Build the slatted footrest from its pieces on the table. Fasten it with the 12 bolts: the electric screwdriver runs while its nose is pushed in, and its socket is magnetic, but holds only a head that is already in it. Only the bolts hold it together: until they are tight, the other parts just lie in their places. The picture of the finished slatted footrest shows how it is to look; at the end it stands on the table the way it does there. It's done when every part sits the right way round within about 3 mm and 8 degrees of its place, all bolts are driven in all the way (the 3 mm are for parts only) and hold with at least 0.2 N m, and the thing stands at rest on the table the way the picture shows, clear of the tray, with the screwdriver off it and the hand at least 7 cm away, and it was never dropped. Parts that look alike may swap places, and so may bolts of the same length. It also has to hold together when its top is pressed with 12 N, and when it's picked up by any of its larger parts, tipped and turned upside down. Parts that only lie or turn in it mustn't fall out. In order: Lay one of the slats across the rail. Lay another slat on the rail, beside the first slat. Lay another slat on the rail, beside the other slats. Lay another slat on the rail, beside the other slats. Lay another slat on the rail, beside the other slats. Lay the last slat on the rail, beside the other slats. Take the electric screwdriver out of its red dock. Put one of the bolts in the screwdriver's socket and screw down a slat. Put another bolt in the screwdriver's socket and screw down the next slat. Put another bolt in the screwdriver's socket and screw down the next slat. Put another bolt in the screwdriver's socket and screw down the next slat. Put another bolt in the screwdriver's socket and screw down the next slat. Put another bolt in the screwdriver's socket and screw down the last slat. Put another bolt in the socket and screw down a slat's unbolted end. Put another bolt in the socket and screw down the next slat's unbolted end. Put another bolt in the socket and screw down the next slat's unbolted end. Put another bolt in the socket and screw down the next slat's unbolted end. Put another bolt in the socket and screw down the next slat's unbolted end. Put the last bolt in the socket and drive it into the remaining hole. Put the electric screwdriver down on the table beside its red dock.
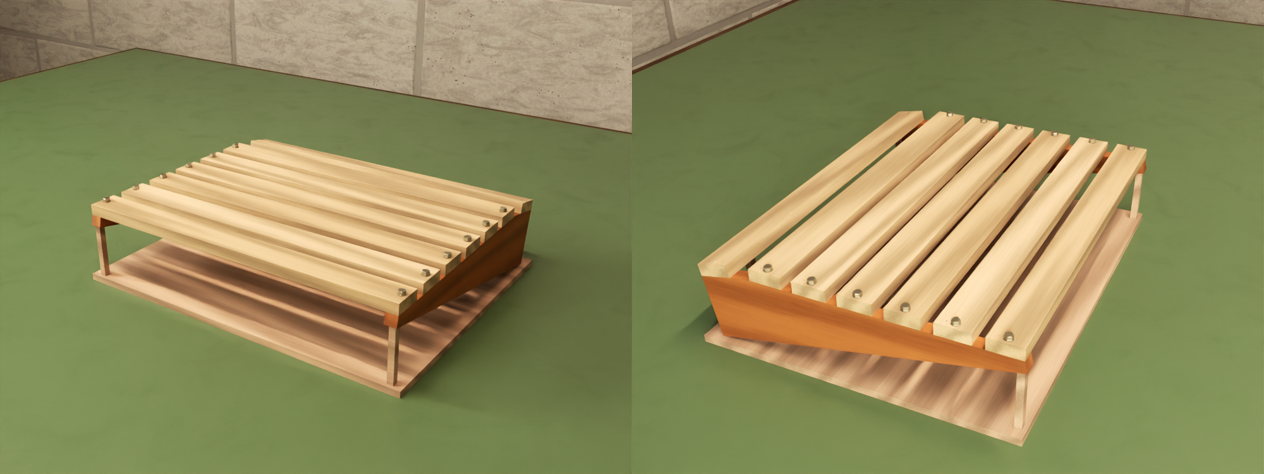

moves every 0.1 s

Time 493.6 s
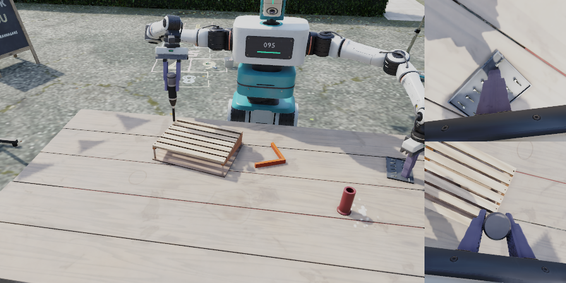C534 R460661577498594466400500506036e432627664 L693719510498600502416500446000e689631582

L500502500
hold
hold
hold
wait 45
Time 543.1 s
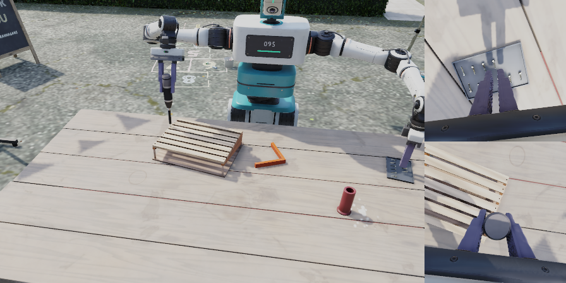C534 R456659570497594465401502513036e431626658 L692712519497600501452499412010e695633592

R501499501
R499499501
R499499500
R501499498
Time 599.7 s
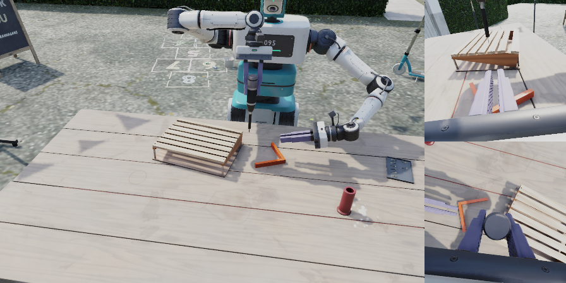C534 R537648541499594465400501507036e469592589 L576696541405528516517500599010e682661588

R446501507500519500500 L554506496496502484500
R446501508500519500500 L554507497496502484500
R446500508501519501500e473504524 L553506497496503484500
R447500508501519501500 L553505496496503484500
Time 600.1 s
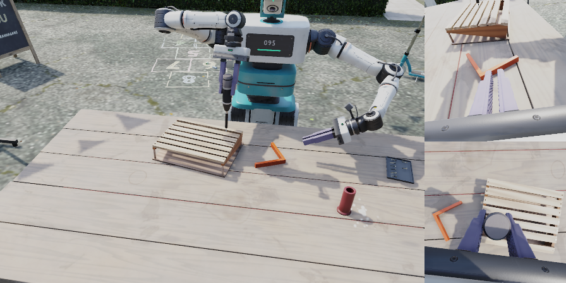C534 R513648544489594467406501535036e456595599 L599699540416551516520502598010e691649592

R448500507500519500500 L555505495496502484500
R448501507500519500500 L555505495496502484500
R448500507500519500500e480507525 L555505496496502485500
R448501507500519501500 L555505496496502485500
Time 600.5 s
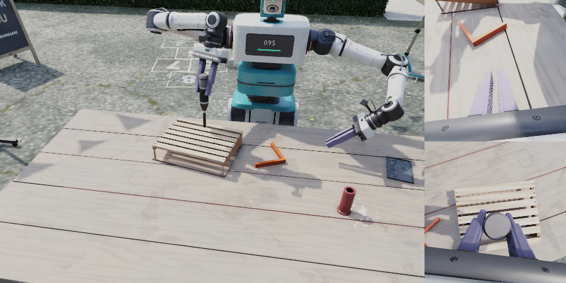C534 R493649547481594471418502558036e445599610 L620701538428568515523502597010e696641597

R447501508500519501500 L555505496496502484500
R447501507500519500500 L555505495496502484500
R447501507500519500500 L555504495496502484500
R448500507500519500500e490508521 L556504495497502484500
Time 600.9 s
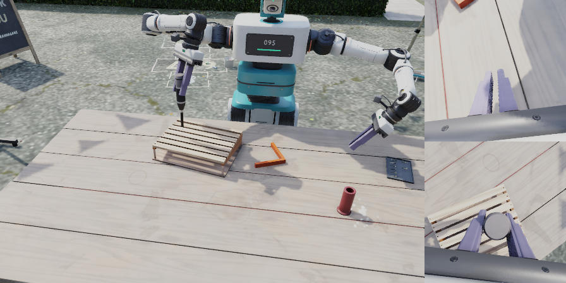C534 R466651550473594478441502581036e438604620 L647703536449585512526503596010e699635601

R449501508500518500500 L556504495497502484500
R455504507500516501500 L557504495496502484500
R463510507500513501500 L557503495496502484500
R478512504500508501500 L557503495496502484500
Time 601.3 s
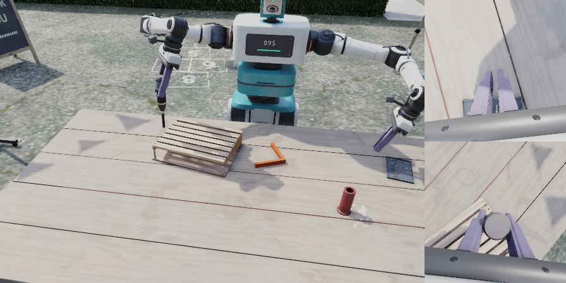C534 R449653553469594485459501591036e435608627 L669704534468594508529501596010e700633603

R491512502500504500500 L556503495496502484500
R499507500 L557503495496502484500
L557503495496502484500
L550507495496501485500
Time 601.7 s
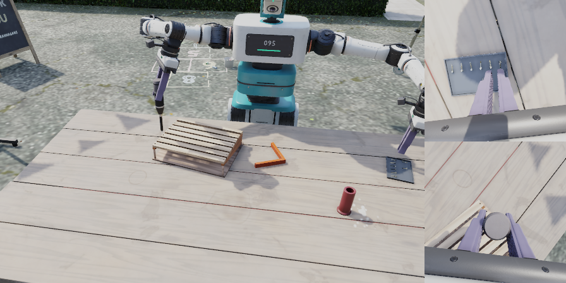C534 R446657554468594486462501593036e434610628 L696706532494600503532500595010e701632605

L540514496497501488500
L524517498498501493500
L509515499
L502509500
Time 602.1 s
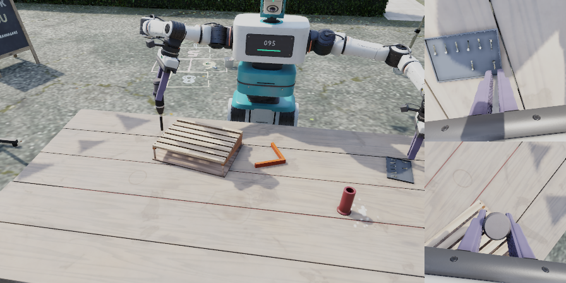C534 R446657554469594486462501593036e434610628 L705712531502600500533499594010e701632605

L500504500500500499500
hold
hold
hold
hold
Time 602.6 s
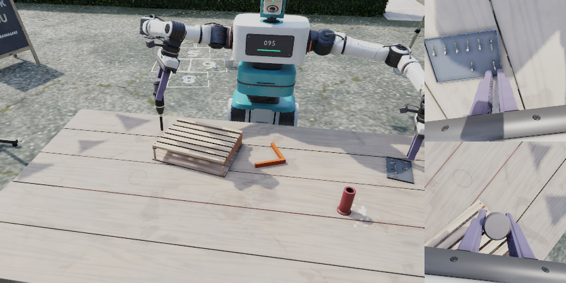C534 R446657554469594486462501593036e434610628 L705713531503600501533499594010e700633605

hold
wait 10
R501500501
R501502502
R501504503
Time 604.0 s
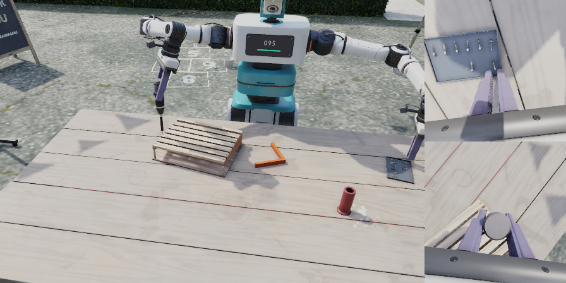C534 R447657554468594486462501593036e434610629 L705713531503600500533499594010e700633605

R501504503
R501502501
R500501500
R501501500
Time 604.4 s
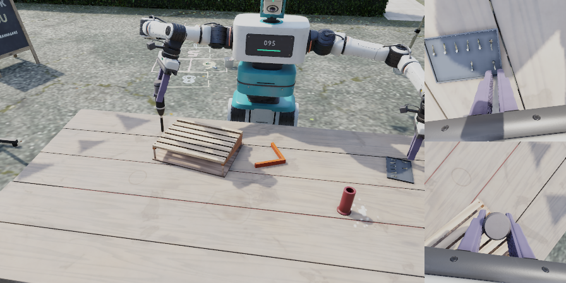C534 R447659555468594486462501593036e434611629 L705712531503600500533499594010e700633605

R502501500
R501501501
R499501501
R499501500
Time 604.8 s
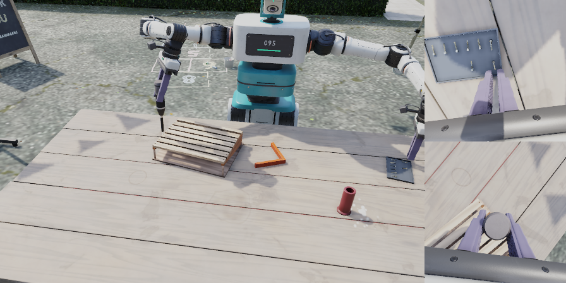C534 R447659555468594485462502593036e434611629 L705713531503600500533499594010e700633605

R501502498
R501502499
R500501502 L500500500
R499500500
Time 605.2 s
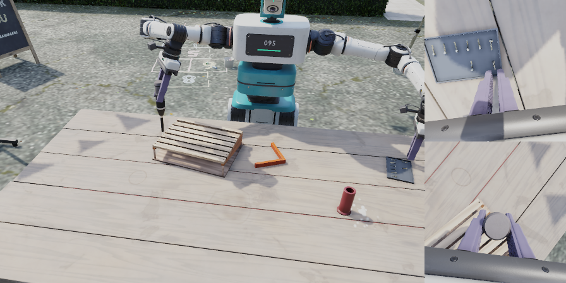C534 R447659555468594486462501593036e434611629 L705713531503600500533499594010e700633605

hold
R500501499
hold
R500501500500500500500
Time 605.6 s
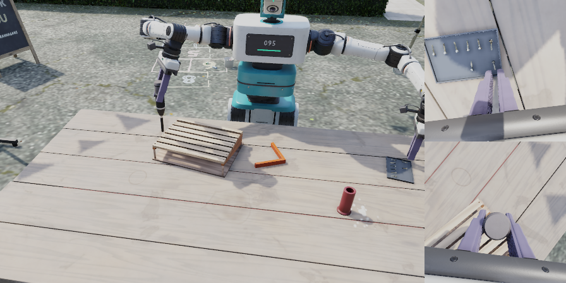C534 R447659555468594486462501593036e434611629 L705713531503600500533499594010e700633605

hold
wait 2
R499501500
hold
R500500500
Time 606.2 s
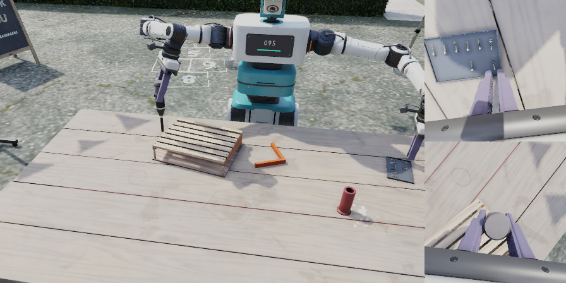C534 R447659555468594486462501592036e434611629 L705713531503600500533499594010e700633605

R500499500
R500500500
R500501499
R501502499
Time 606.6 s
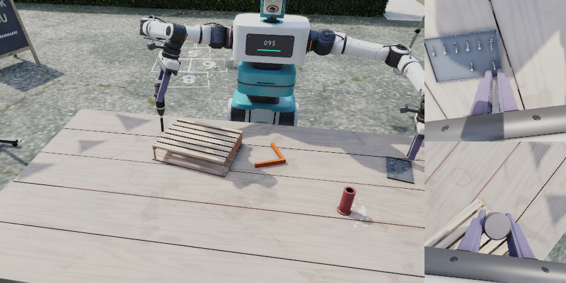C534 R447659554468594486462501593036e434611629 L705712531503600500533499594010e700633605

R501502501
R500502501
R498502500
R499502499
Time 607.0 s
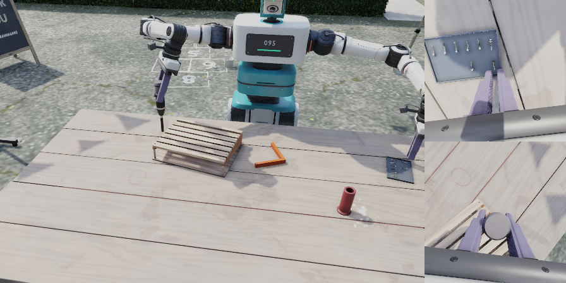C534 R447659555468594486462501593036e434611629 L705712531503600500533499594010e700633605

R501502500
hold
R498502501
R498502500
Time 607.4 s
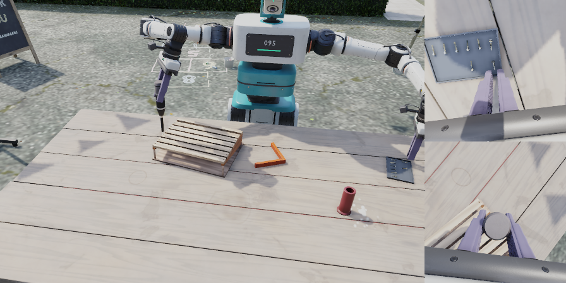C534 R447659555468594486462501592036e434611629 L705713531503600500533499594010e700633605

R501503499
hold
R500503502
hold
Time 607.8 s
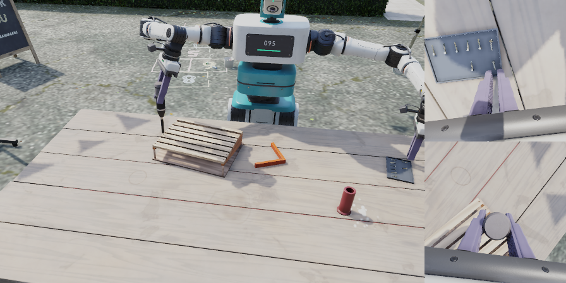C534 R447661555468594486462501593036e434612629 L705713531503600501533499594010e700633605

R500498500
R500500499
R500502499
R500503500
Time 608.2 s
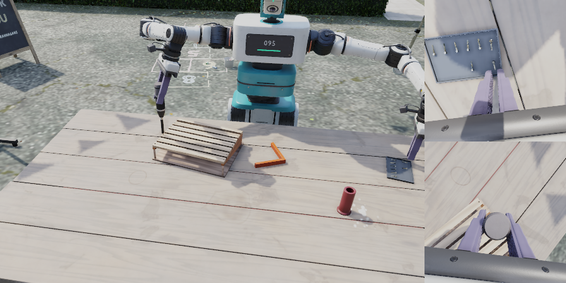C534 R447661555468594486462501593036e434612629 L705712531503600500533499594010e700633605

R501503500
R501505500
R500507500
R500498500
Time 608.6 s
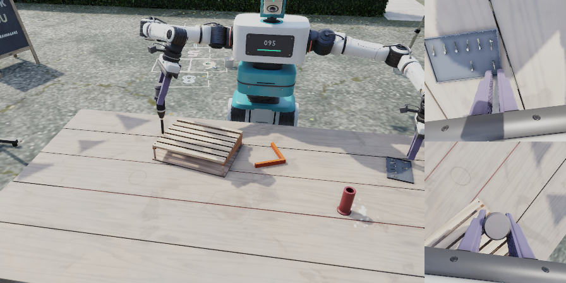C534 R447662554468594486462501593036e434612629 L705712531503600500533499594010e700633605

hold
hold
hold
hold
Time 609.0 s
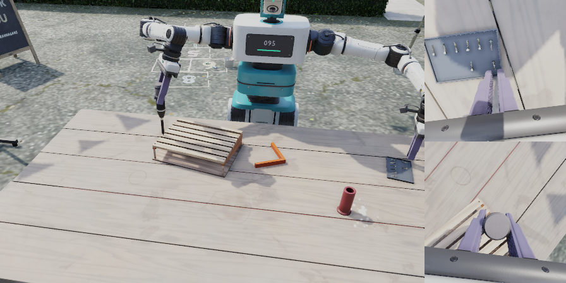C534 R447662554468594486462501593036e434612629 L705713531503600500533499594010e700633605

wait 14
R500500500
R499501500
R497503499
R499504499
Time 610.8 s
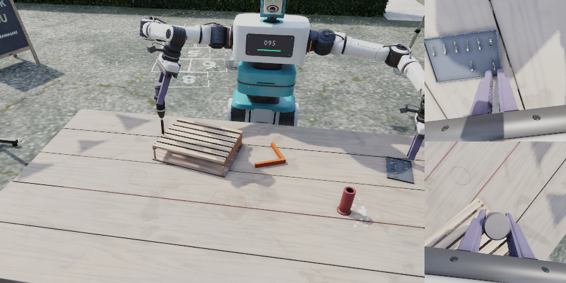C534 R447662554469594486462501592036e434612629 L705712531503600500533499594010e700633605

R502504498
R503504500
R502504502
R499504503
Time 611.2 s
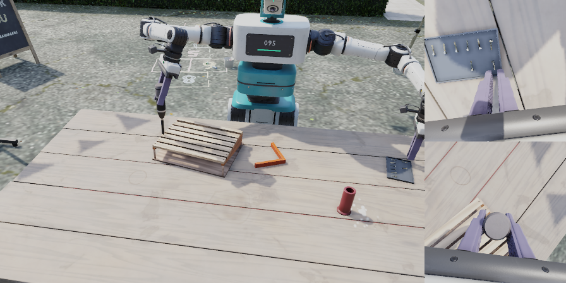C534 R447662555468594486462501593036e434612629 L705713531503600500533499594010e700633605

R497504502
R497504501
R499504499
R500504499
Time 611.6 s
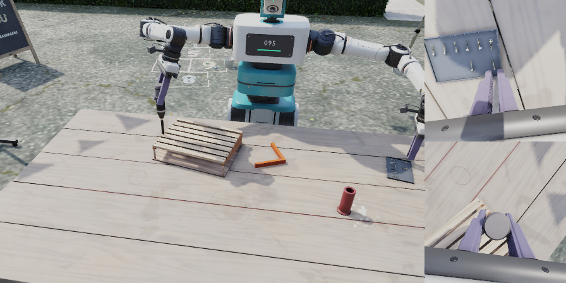C534 R447662555469594485462502592036e433613630 L705713531503600500533499594010e700633605

hold
R500504500
hold
Re498518497
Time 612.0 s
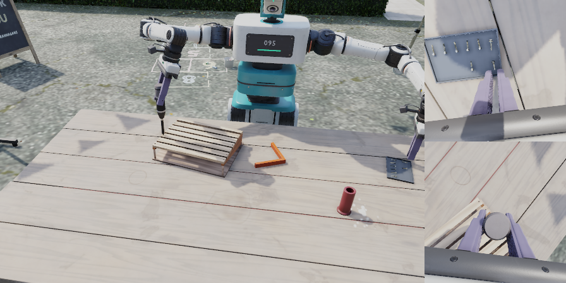C534 R447663555468594486462501593036e434612629 L705713531503600500533499594010e700633605

R499504500
R499506500 L499500500500500500504
L497501501
L493504502
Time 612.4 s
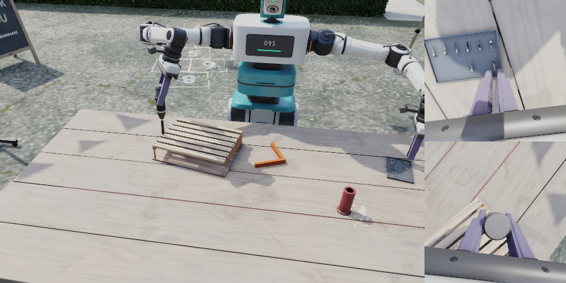C534 R447663554468594486462501593036e433617628 L705713531503600500533499594010e701633605

L488508504500499500500
L486510505500498500497
L490510503
R499505500 L495509501
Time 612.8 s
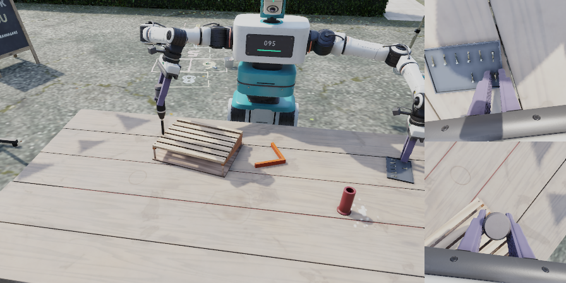C534 R447663554468594486462501592036e433617628 L700717533503600500531499595011e701633606

L498506500
L499502499
L498500497
L498500495
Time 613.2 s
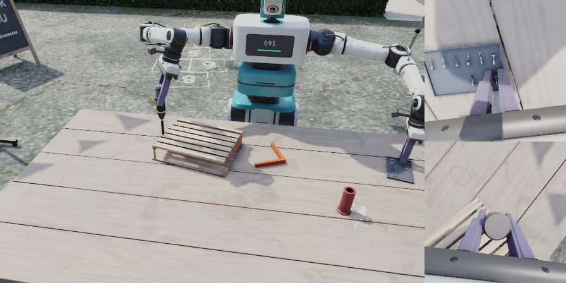C534 R447663554468594486462501592036e433617628 L699718533503600500531499595011e701633606

R500505500 L498500496
L499500498
L500502499
L500504500500500500489
